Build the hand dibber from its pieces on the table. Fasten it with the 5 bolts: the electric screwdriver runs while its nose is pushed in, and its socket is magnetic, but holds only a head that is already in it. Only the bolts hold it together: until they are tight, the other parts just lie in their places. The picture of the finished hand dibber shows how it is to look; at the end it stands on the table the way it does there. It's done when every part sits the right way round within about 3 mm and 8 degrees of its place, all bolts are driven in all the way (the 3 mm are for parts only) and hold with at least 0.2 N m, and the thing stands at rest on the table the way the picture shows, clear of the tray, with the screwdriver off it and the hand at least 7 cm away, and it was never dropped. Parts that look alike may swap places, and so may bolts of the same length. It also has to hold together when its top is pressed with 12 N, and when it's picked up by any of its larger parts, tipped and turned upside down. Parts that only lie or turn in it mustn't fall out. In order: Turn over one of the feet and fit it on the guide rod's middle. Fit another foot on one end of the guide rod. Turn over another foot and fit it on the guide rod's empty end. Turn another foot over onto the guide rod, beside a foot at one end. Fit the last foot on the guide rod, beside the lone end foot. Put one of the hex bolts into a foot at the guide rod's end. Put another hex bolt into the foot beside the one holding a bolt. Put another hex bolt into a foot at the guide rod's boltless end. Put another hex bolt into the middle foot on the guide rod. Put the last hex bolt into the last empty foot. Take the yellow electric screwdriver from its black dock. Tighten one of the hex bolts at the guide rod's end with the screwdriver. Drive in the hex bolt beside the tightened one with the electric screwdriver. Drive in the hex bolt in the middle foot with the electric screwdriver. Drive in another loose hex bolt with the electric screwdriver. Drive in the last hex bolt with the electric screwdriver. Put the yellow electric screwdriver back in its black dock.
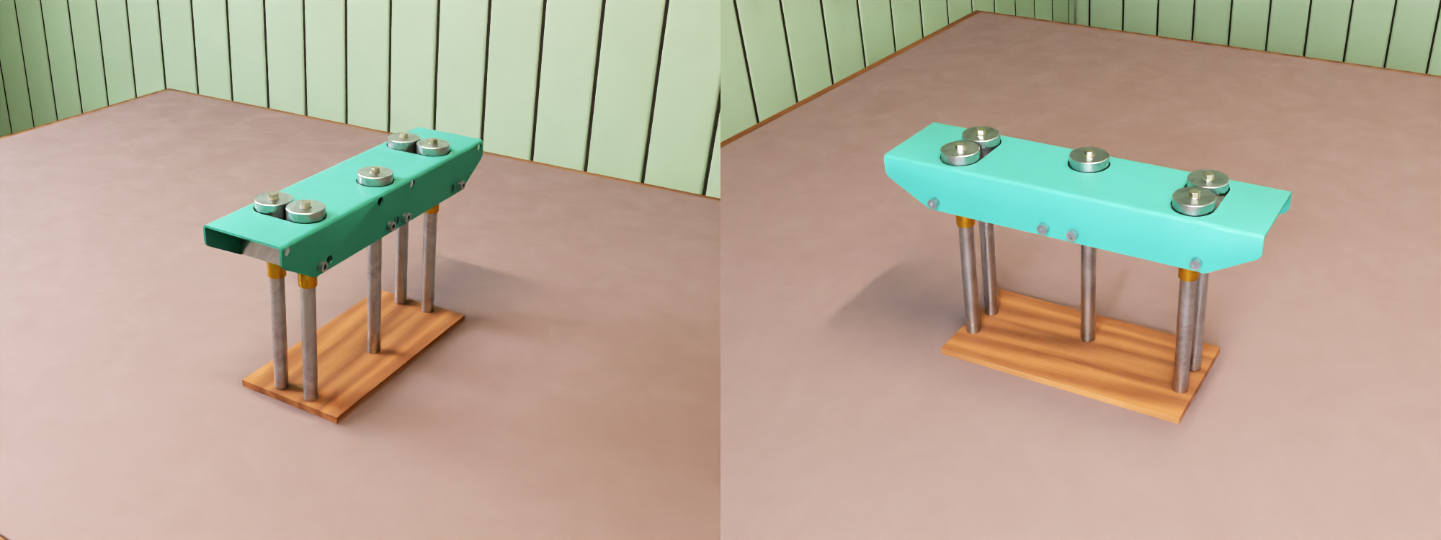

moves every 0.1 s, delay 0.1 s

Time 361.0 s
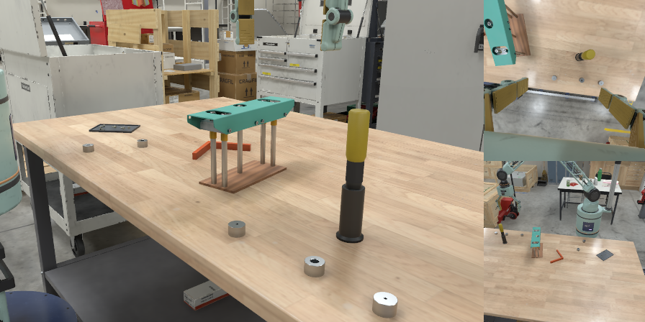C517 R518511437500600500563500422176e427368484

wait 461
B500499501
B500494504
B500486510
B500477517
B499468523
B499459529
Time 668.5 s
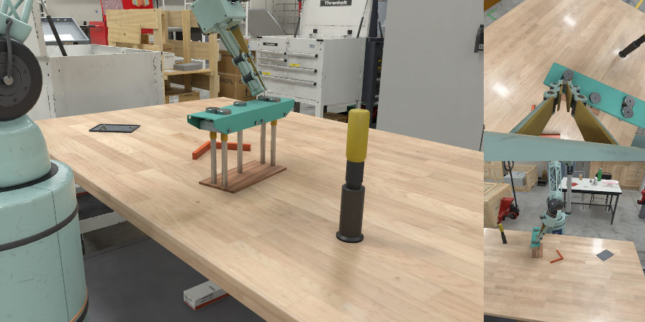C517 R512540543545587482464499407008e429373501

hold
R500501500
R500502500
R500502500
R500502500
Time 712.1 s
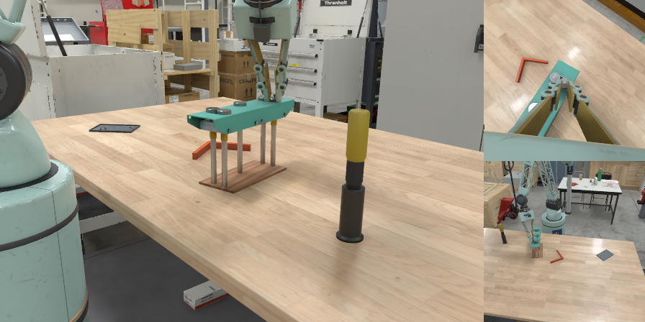C517 R521542531513587547596500474016e446371470

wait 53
R500500500500500500497
R500495500500500500507
R500486500
R493477505499500500500
R482473514498499500500
R470477524497498501500
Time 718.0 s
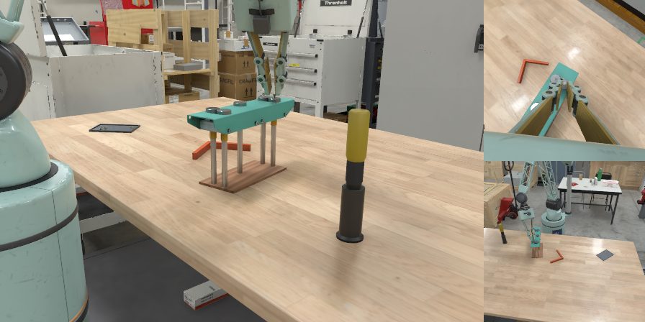C517 R520537532513587547596500474013e441370469

R463487530496497501500
R460498534496497501500
R459503535496497502500
R459506535497497502500
R459509534497496502500
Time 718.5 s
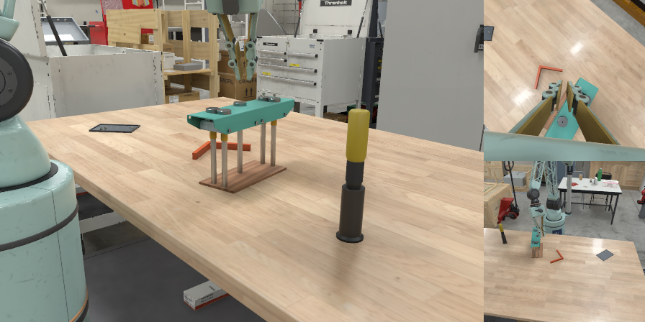C517 R502531548511591540597498477013e425366473

R457510534497496502500
R458511534497497503500
R457512534497497503500
R458513534497496503500
R458513534497496502500
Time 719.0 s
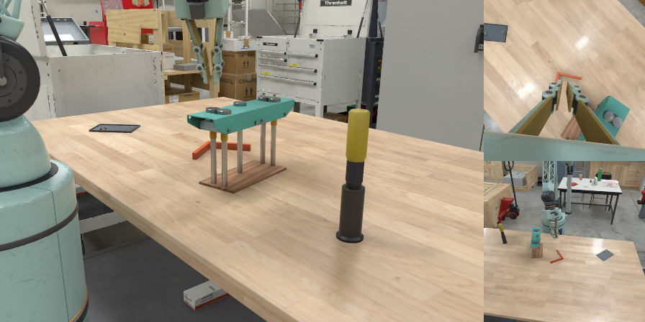C517 R480536566508594533598498482013e421367483

R459514534497497502500
R458516534497497503500
R459516533497497503500
R459517533497497503500
R459516532497496503500
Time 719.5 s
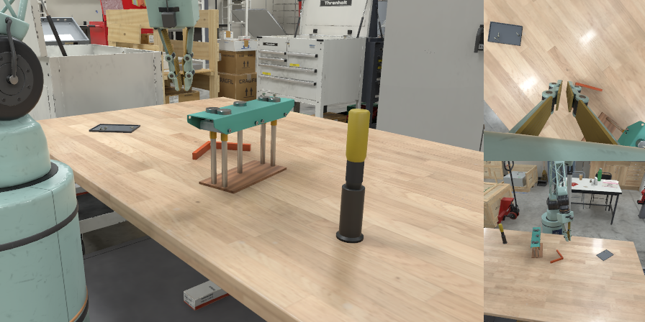C517 R459544584505597525599498486013e418370499

R459518533497496503500
R459518533497497502500
R458519533497497502500
R459519532497497502500
R460520532498497502500
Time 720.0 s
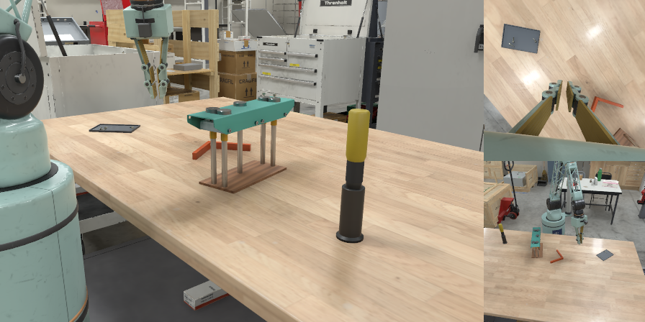C517 R438553602504598517600498492013e413376518

R460520532497497503500
R461520532497497502500
R461521532497497502500
R459522532497498502500
R460522532497498502500
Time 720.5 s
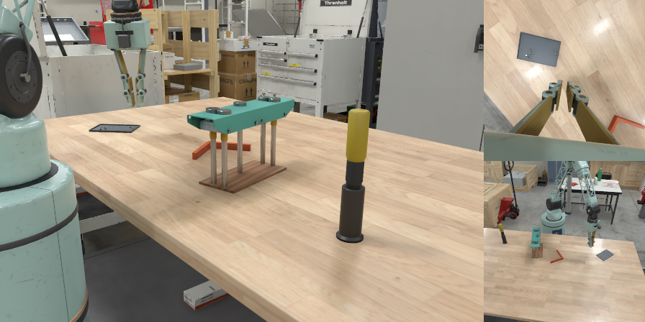C517 R418563619502599510600498496013e405386538

R460522532497497502500
R460522531498497502500
R462523530498497502500
R465522528498498501500
R472520524498498501500
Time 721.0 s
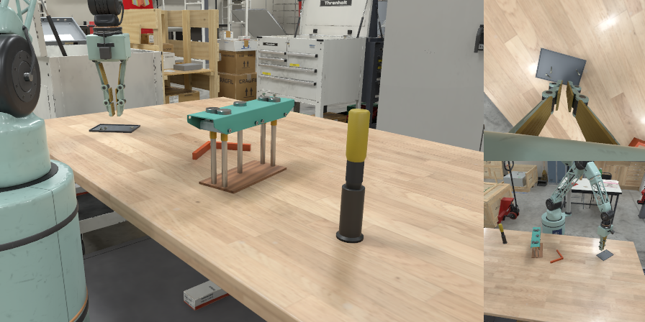C517 R397574636501600503600499501013e394399557

R479516517
R487512510500499502500
R493509506
R498506503
hold
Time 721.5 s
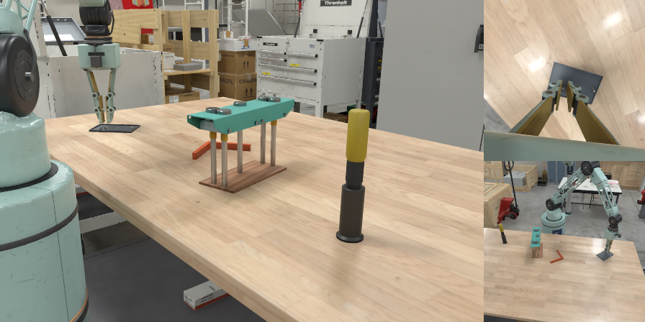C517 R387581644501600499600499503013e389408567

hold
R500500500
hold
hold
hold
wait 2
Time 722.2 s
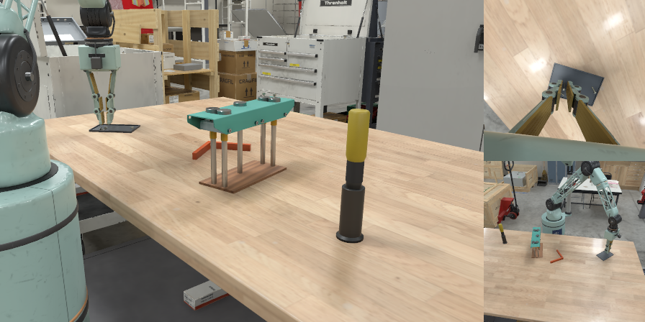C517 R387582644500600500600500503013e389408567

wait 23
R500503501
R500505501
R500506501
R500505500
R500504500
R500504500
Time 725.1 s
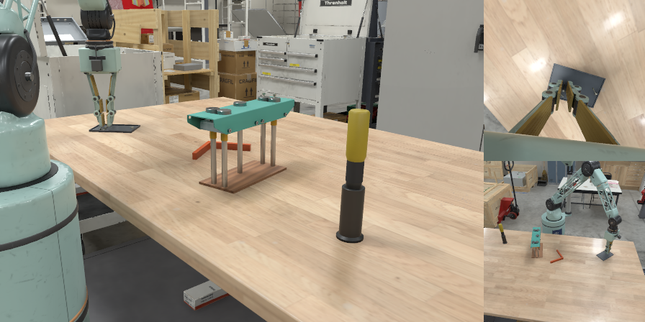C517 R387584645500600500600500503013e389410568

R500503500
R500503500
R500502500
hold
R500502500
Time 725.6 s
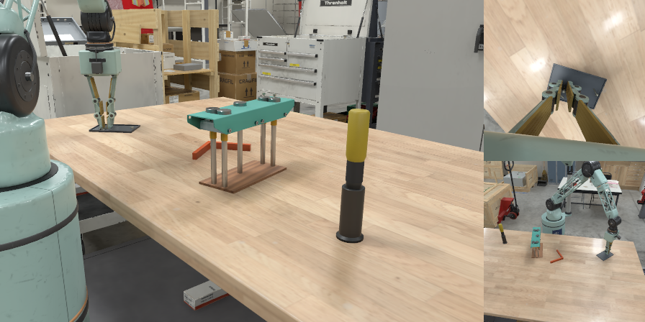C517 R387586645500600500600500503013e389410569

hold
R501502500
R500500500
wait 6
R501500500500500500493
R501500500500501500493
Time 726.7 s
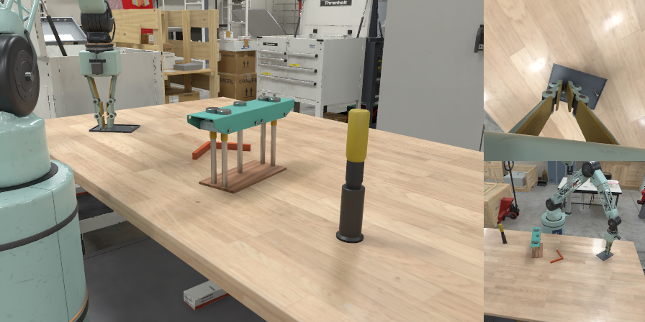C517 R387586645500600500600500503013e389411570

R500500500500501500487
hold
hold
hold
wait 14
R500499500500499500500
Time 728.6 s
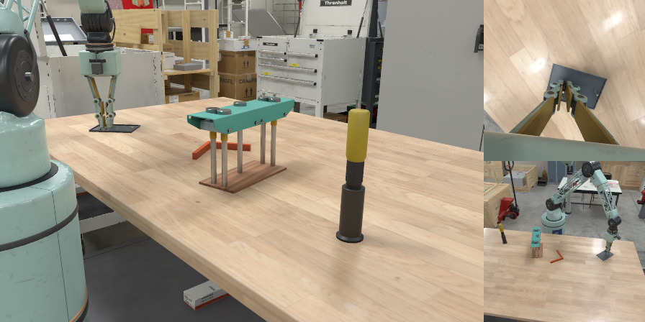C517 R387586645500600500600500502008e389411570

R500496500500496500500
R499493501500492500500
R499492502500488500500
R498493502500486500500
R498495502500485500500
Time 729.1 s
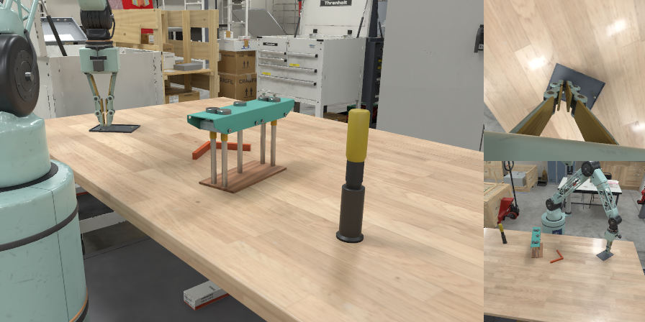C517 R387583645500600500599500516008e389409568

R498497502500484500500
R499498501500484500500
R498498501500485500500
R498499501500485500500
R498499502500484500500
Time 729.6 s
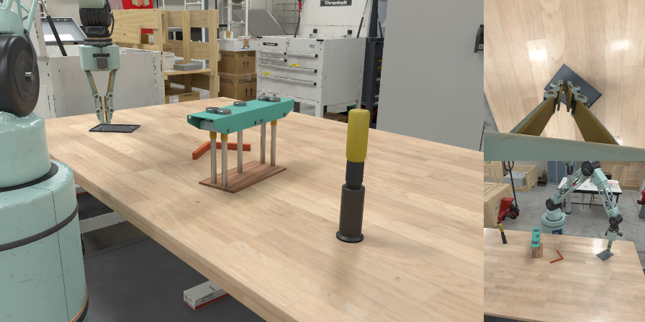C517 R386582646500600500590500543008e388409568

R499499501500484500500
R499499501500484500500
R499500501500484500500
R498501501500484500500
R498501501500484500500
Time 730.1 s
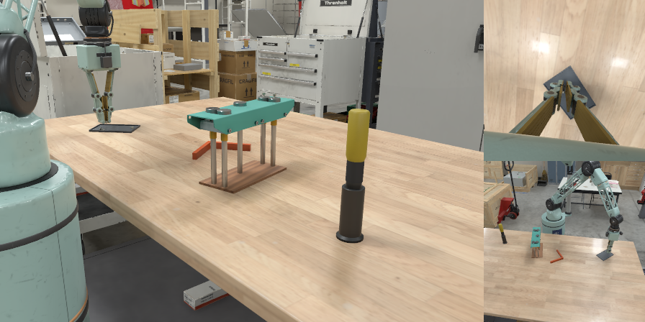C517 R385581647500600500573500568008e388409568

R499501501500484500500
R499501501500485500500
R499501501500485500500
R499502501500484500500
R499503500500484500500
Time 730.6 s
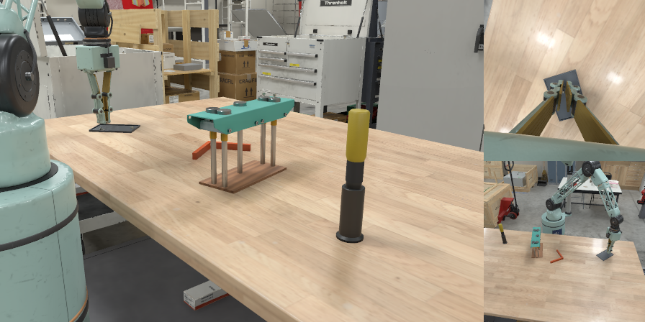C517 R384582647500600500550500586008e387410569

R499503500500485500500
R500504500500487500500
R500504500500490500500
R500504500501493500500
R500503500501496500500
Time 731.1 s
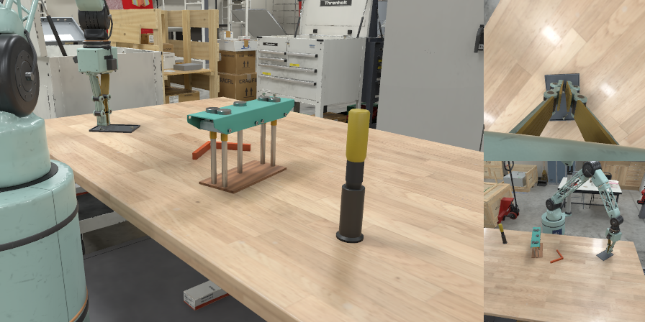C517 R384584647500600500528500596008e387411570

R500503500500497500500
R500503500
R500503500500498500500
R500502500
R500502500
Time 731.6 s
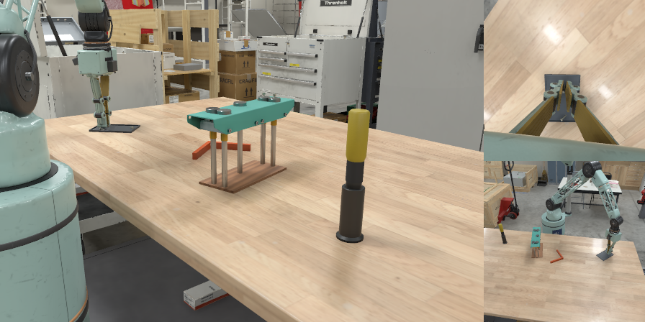C517 R384586647500600500523500597008e387411570

hold
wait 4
R500500500500500500514
R500500500500500500507
hold
hold
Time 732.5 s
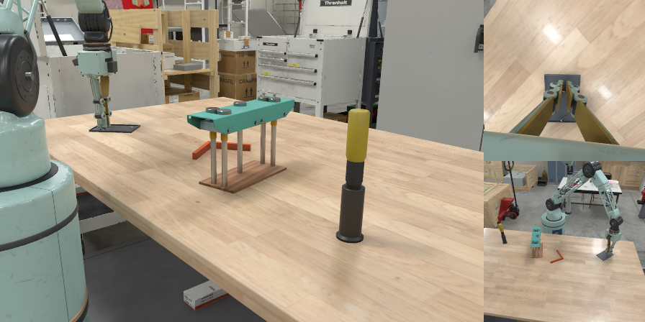C517 R384586647500600500523500597016e387412570

hold
hold
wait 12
R500495500500500501500
R500489500500500502500
R501488499501500507500
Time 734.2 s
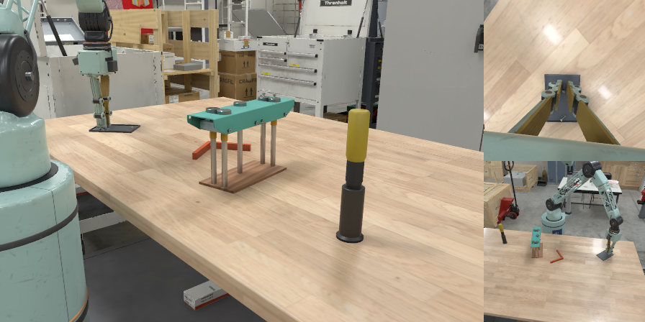C517 R384585647499600500523500597015e387411570

R503493499503500513500
R505496499504500518500
R505496500504500520500
R505496500504500520500
R505497499504500521500
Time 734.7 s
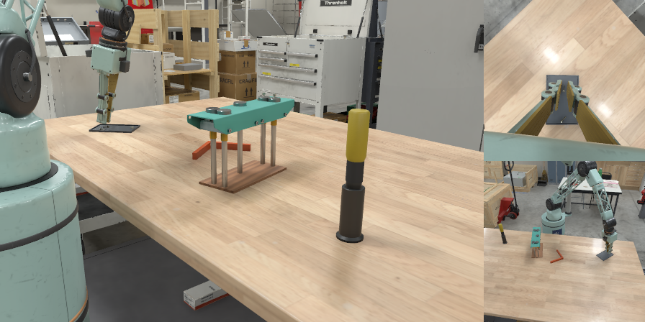C517 R386581647475597506523500597015e399408567

R505497499504500521500
R505498500504500521500
R504498499505500521500
R505499499505500521500
R506500500505500521500
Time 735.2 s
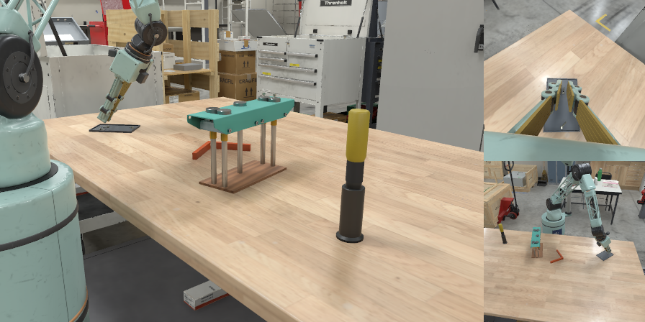C517 R388580646445582513523500597015e417412569

R505500500504500519500
R504501500503500516500
R503501500502500512500
R502502501502500508500
R501502500501500506500
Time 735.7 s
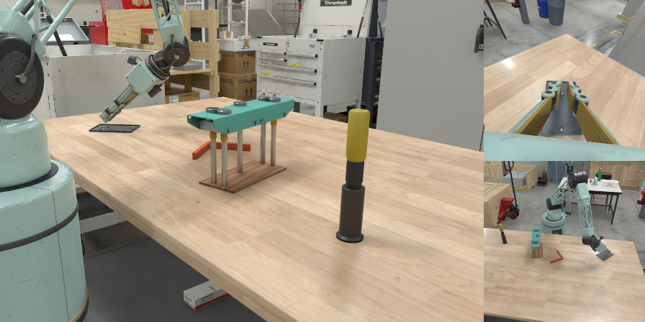C517 R390580646426565518523500597015e432423574

hold
hold
hold
hold
hold
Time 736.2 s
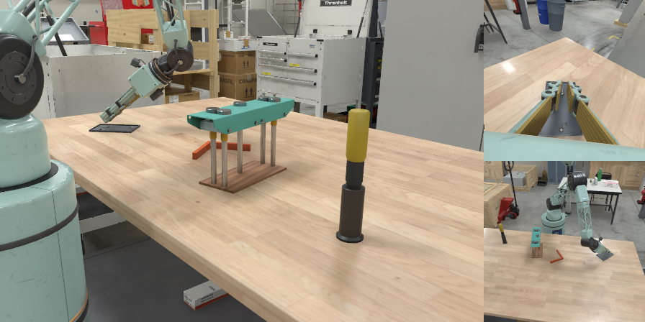C517 R390580646423562518523500597015e435426575

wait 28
R500502499
R500504499501499500500
R500506499
R500506499
R500506499
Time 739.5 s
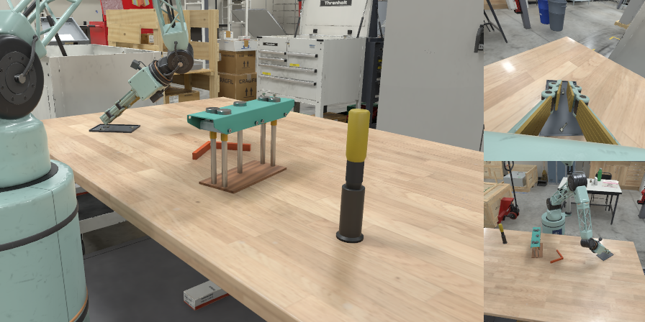C517 R390582646423561518522499597015e435427576

R500505500
R500505500
R500504500
hold
R500501500
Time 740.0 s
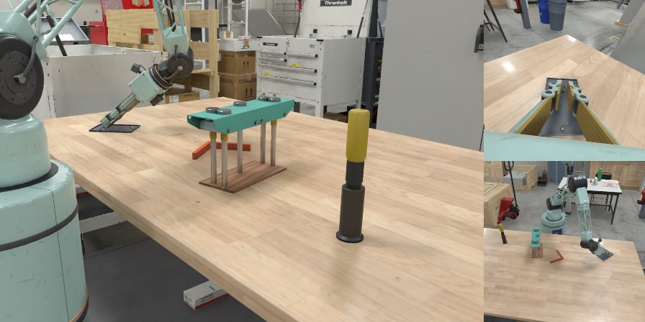C517 R390585646423561518522499597015e436429577

R500501500
R500502500
R500502500
R500502500
R500500500
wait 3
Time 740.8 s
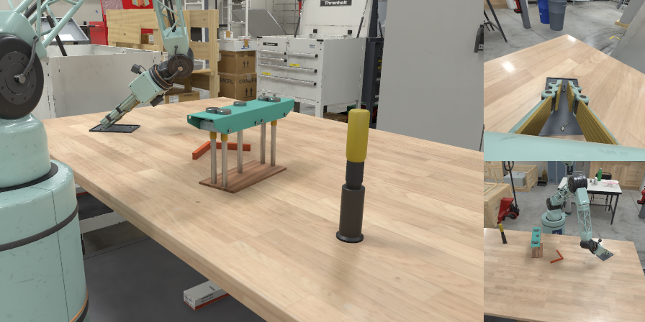C517 R390585646423561518522499597015e436429578

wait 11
R500500500500500500485
hold
hold
hold
hold
hold
hold
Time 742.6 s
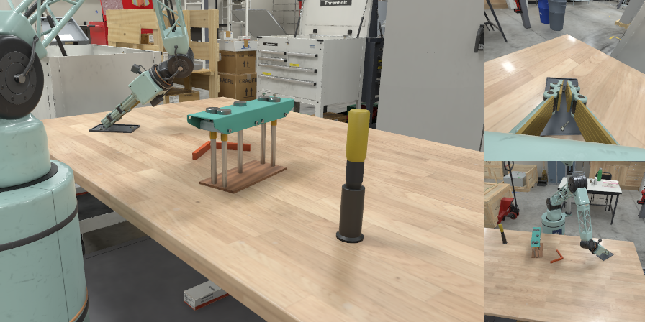C517 R390585646423561518522499597008e436429578

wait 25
R500494499
R502486496499500499500
R509478486499501496500
R518476474498503492500
R524474464497504490500
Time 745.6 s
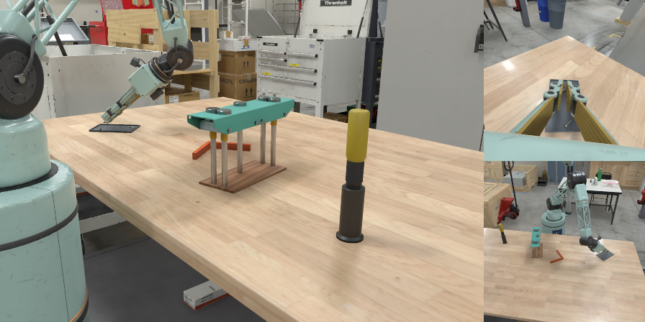C517 R392579642425564519524499597008e435424573

R527474460496504488500
R527475459495503488500
R527476458494503487500
R528477458494503487500
R528477457494503487500
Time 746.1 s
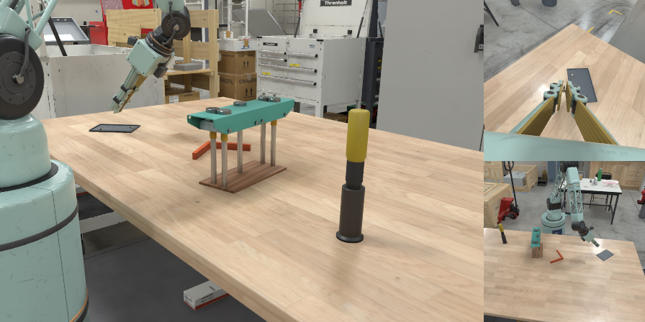C517 R406566620441578522533498594008e433400550

R528478457493503487500
R528478457493503487500
R528479457492503487500
R529479457492504487500
R529480457492504487500
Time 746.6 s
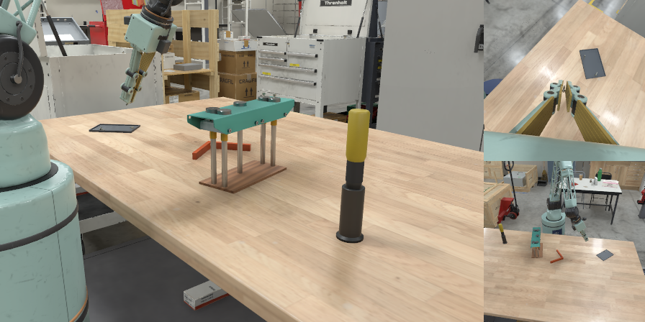C517 R420554597461590519541498591008e426382524

R530480457492504487500
R530481457492505487500
R530482457491505487500
R530483457491505486500
R530483457490504486500
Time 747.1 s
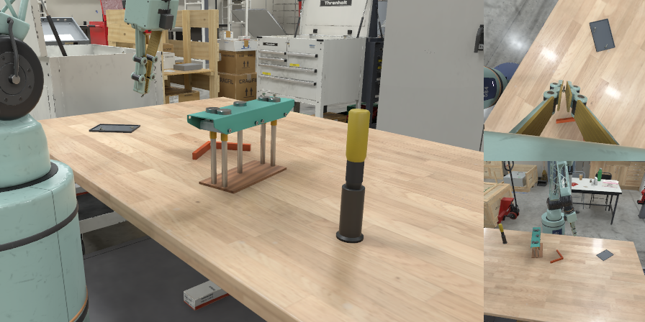C517 R436544574481597512549498587008e417370500

R530483456490505486500
R532484456490505487500
R533485456490505487500
R533486455489505487500
R533487456489506486500
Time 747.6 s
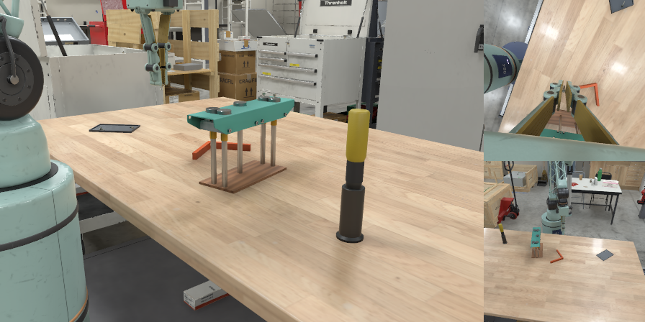C517 R451535550502600500557499582008e409365482

R534488456489506486500
R534489456488506487500
R534490456488505487500
R534493456488505486500
R534497455488506486500
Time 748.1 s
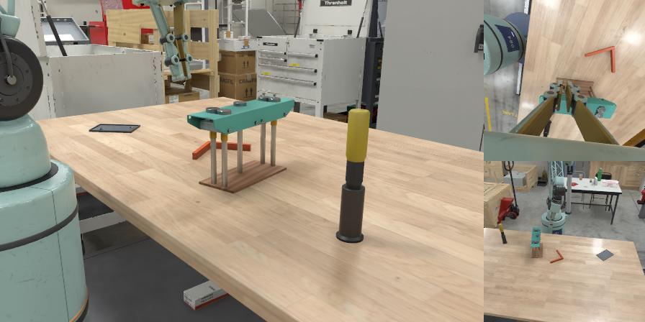C517 R468529527520597484565500576008e405363473

R532502459488506488500
R528506465490504489500
R520510475492503491500
R513513483494502493500
R508512492
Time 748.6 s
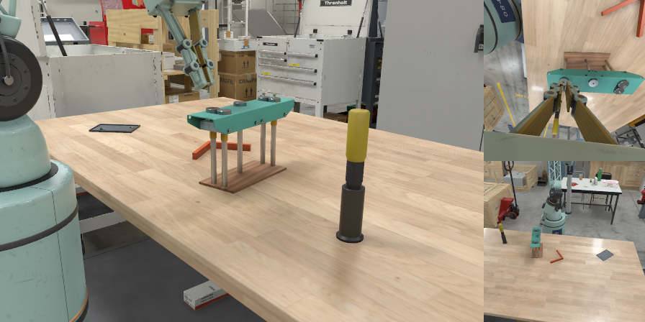C517 R481532508532589468571500571008e409364476

R504510496
R501507498499500499500
R501506500
R500503500
R500502500
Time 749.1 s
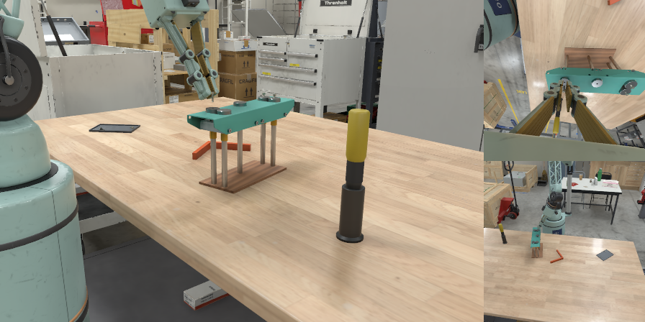C517 R483537507535587465571500570008e414365482

hold
hold
hold
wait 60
R500502500
R500504500
